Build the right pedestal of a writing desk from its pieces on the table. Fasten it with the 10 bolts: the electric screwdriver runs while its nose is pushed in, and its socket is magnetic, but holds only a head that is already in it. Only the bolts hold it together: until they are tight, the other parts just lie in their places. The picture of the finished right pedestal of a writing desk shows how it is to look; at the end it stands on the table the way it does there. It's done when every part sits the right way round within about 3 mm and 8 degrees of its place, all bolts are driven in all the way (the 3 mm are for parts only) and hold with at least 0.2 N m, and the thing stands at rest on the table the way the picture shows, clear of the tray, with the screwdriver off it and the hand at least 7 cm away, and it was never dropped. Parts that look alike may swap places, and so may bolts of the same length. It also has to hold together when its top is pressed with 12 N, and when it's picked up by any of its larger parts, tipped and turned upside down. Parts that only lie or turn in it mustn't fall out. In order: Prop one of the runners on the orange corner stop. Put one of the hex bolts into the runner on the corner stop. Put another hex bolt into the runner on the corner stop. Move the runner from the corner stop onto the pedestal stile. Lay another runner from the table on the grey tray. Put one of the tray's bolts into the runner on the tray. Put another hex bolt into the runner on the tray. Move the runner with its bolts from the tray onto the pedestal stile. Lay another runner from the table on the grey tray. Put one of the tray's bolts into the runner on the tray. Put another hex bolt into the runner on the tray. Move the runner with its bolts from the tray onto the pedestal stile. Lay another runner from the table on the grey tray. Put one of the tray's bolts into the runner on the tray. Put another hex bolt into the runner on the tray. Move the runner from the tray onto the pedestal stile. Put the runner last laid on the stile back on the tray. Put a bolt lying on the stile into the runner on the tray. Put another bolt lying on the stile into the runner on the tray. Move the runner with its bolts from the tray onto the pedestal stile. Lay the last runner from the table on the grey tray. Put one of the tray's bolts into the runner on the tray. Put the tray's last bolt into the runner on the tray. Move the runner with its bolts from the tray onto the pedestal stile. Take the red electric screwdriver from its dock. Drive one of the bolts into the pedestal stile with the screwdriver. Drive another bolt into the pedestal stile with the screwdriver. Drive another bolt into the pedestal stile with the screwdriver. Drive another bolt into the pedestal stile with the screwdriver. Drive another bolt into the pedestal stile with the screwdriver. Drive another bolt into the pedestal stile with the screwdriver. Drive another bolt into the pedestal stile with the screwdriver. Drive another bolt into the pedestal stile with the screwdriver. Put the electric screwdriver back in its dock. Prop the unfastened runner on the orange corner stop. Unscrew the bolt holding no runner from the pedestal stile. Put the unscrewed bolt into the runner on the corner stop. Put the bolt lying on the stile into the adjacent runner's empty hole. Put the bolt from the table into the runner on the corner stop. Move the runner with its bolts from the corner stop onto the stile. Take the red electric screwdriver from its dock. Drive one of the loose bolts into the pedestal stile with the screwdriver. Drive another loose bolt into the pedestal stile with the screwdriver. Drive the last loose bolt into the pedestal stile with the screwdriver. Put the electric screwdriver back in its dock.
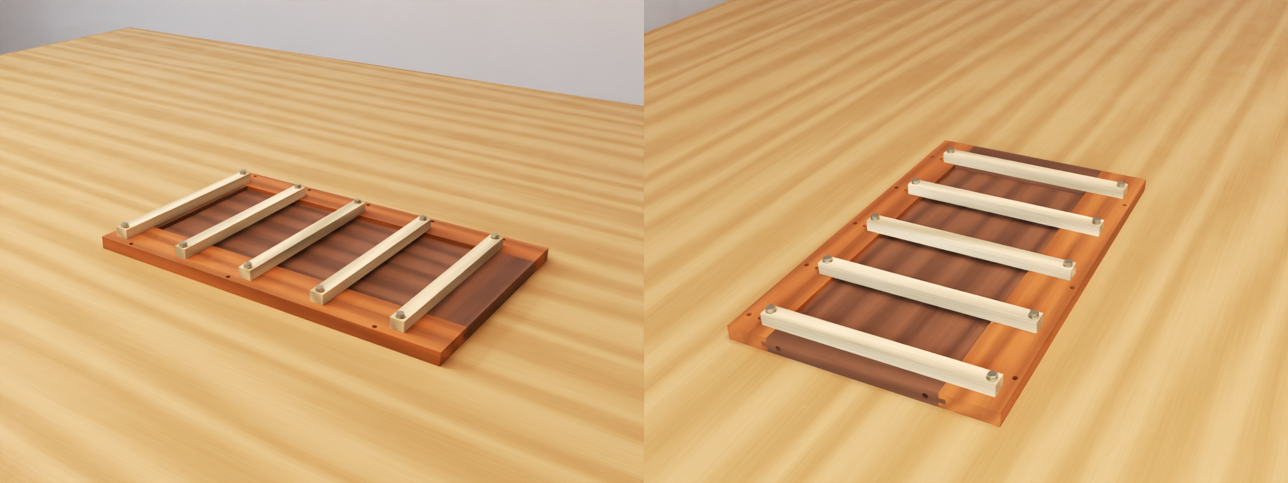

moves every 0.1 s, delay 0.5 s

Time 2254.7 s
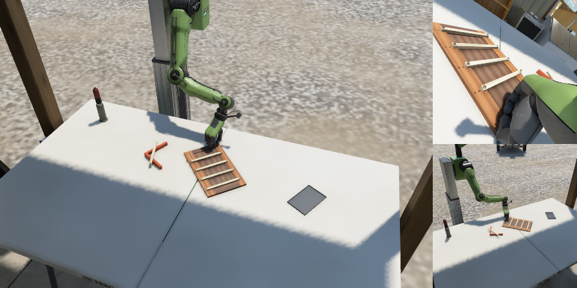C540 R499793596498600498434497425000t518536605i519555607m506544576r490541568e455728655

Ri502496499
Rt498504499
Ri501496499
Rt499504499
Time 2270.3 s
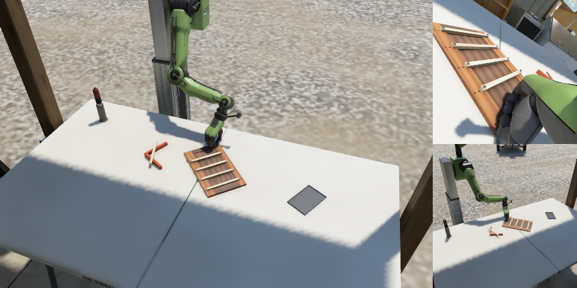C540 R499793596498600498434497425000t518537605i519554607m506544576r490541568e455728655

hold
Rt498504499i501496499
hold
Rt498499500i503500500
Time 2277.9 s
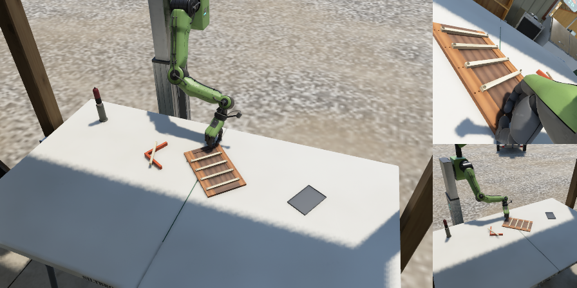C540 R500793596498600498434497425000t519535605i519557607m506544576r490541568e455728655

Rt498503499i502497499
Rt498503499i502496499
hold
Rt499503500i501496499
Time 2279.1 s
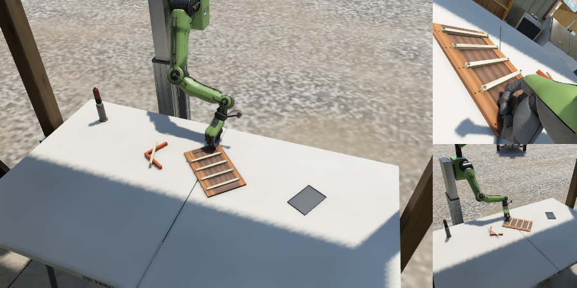C540 R500793596498600498434497425000t511538605i525552607m506544576r490541568e455728655

Rt503501500i497498500
Rt501504500i499495500
Rt500505499i500493499
Ri501495499
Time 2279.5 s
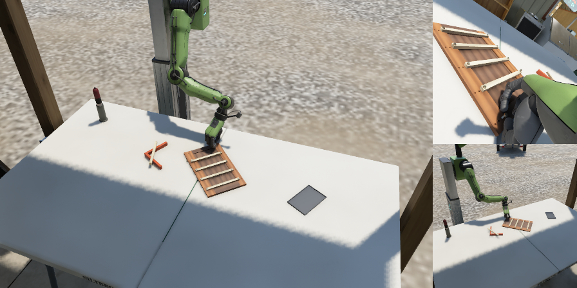C540 R500793596498600498434497425002t513534605i523558607m506544576r490541568e455728655

Rt499503499
Rt498503499
Ri502497498
Rt497503499i502496498
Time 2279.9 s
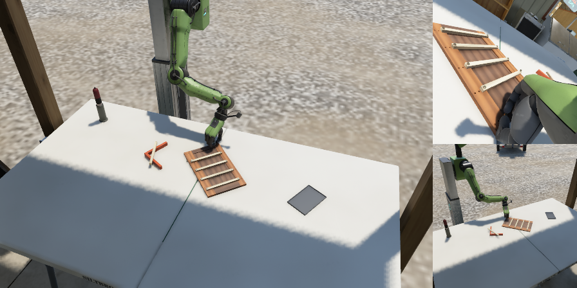C540 R500793596498600498434497425000t518536605i519556607m506544576r490541568e455728655

Ri502496499
Rt497503499
Rt498504500i501496499
hold
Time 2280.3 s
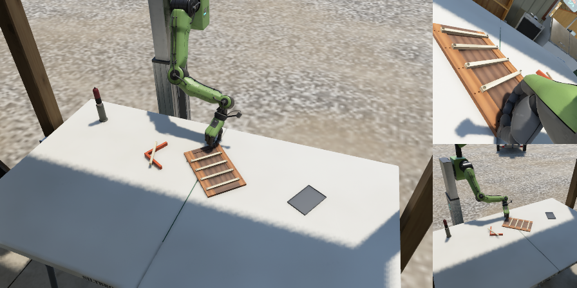C540 R500792596498600498434497425000t517538605i519554607m506544576r490541568e455728655

Rt498499501i503500500
Rt496496501i504503500
Ri503504500
Rt500497500i501505500
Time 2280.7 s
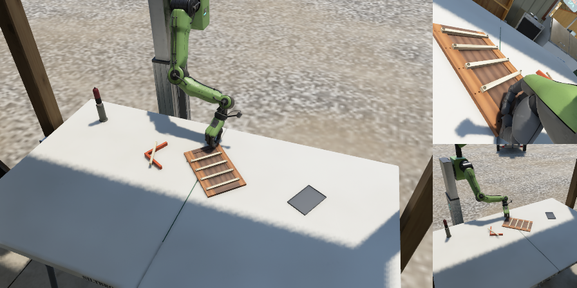C540 R500792596498600498434497425000t513539605i522553607m506544576r490541568e455728655

Rt505497499i496504500
Rt508497499i493504500
Rt508498500i493502500
Rt505500500i496499500
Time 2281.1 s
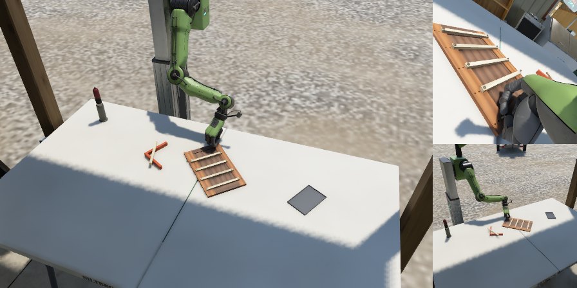C540 R500793596498600498434497425000t510538605i526553607m506544576r490541568e455728655

Rt502502500i499496500
Rt500505499i500493499
hold
Rt499503500
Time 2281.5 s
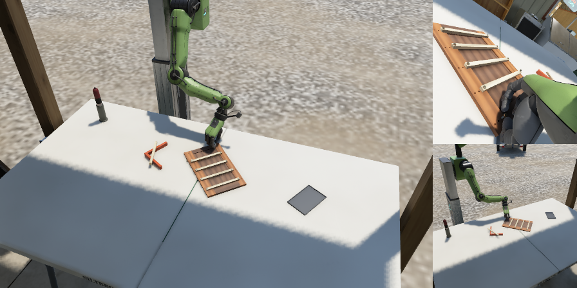C540 R500793596498600498434497425002t515534605i521559607m506544576r490541568e455728655

Rt499503500i501496499
Rt498503500
Rt497503499i502496499
Ri502497499
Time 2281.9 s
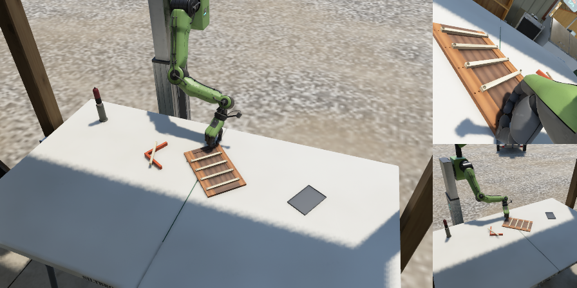C540 R499793596498600498434497425000t518537605i519555607m506544576r490541568e455728655

Rt498504499i503496499
Rt498504499
hold
Rt498499501i501500500
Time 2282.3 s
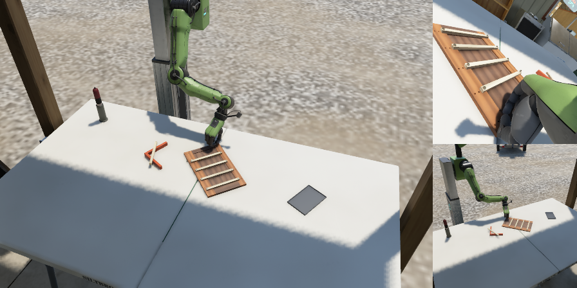C540 R500792596498600497434497425000t517538605i519553607m506544576r490541568e455727655

Rt497497501i503503500
Rt496496501i503504500
Rt498497500i502504500
Rt503497500i498504500
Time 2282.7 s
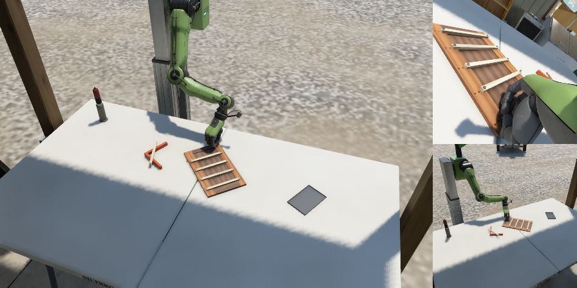C540 R500792596498600497434497425000t513540605i524552607m506544576r490541568e455728655

Rt507497500i494504500
Rt509497500i493503500
Rt506499500i495500500
Rt503502500i498497500
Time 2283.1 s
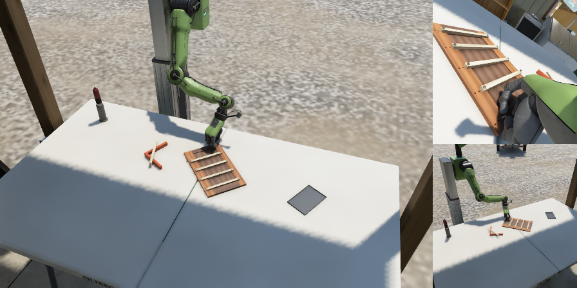C540 R500793596498600498434497425000t509537605i526554607m506544576r490541568e455728655

Rt501504499i500494499
Rt500505499i500494499
Rt499504499i500495499
hold
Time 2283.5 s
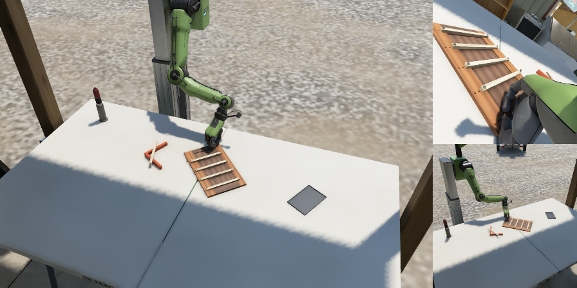C540 R500793596498600498434497425003t517534605i520559607m506544576r490541568e455728655

Rt498503499i501496499
hold
Rt498503499i502497498
Rt498503499i502497498
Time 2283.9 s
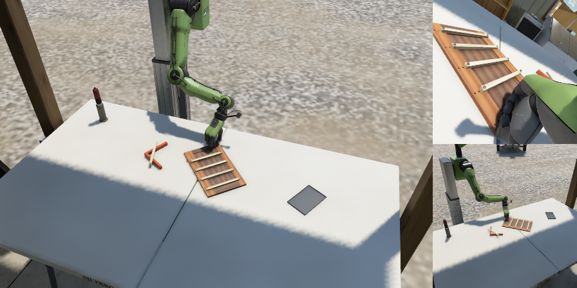C540 R500793596498600498434497425000t518537605i519555607m506544576r490541568e455728655

Rt498503499
Rt498503499i501496499
hold
Rt497498501i502501500
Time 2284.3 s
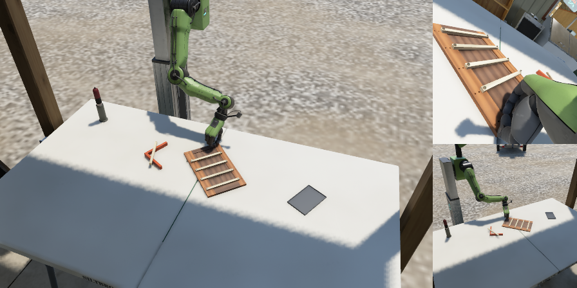C540 R500792596498600498434497425000t517538605i519554607m506544576r490541568e455728655

Rt497497501i504504500
hold
Rt501497500i500504500
Rt505497500i496503500
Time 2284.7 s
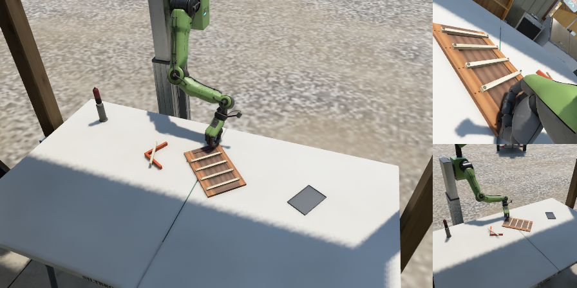C540 R500792596498600498434497425000t514539605i522553607m506544576r490541568e455728655

Rt507498500i494502500
Ri495501500
Rt503501500i497498500
Rt501503499i499495499
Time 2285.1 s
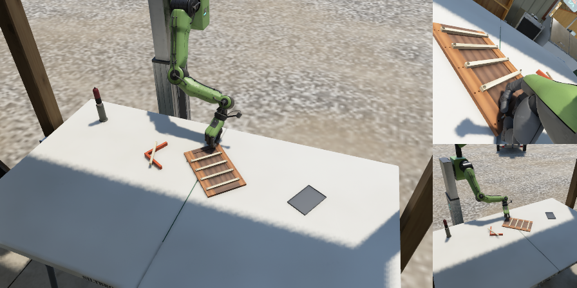C540 R500793596498600498434497425000t511536606i526556607m506544576r490541568e455728655

Rt500505499i500493499
hold
hold
Rt499502499
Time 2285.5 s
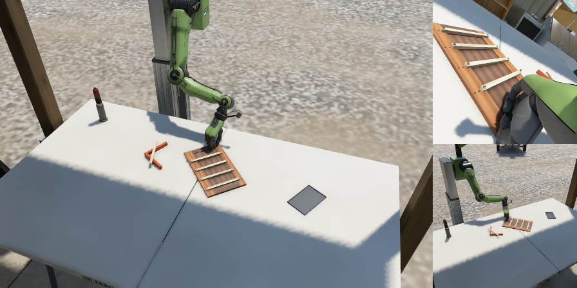C540 R500793596498600498434497425003t517534605i520559607m506544576r490541568e455728655

Ri501497499
Rt499502499
hold
Ri501497499
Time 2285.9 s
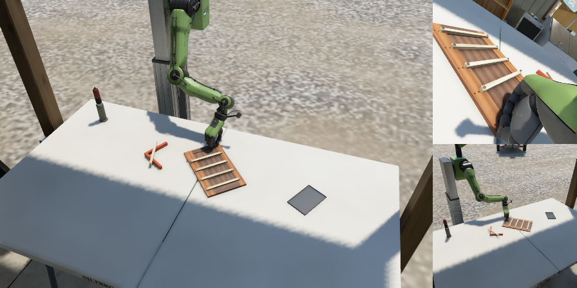C540 R500792596498600498434497425000t518537605i519554607m506544576r490541568e455728655

Rt499502500
hold
Rt499498501i500501500
Rt499497500i501504500
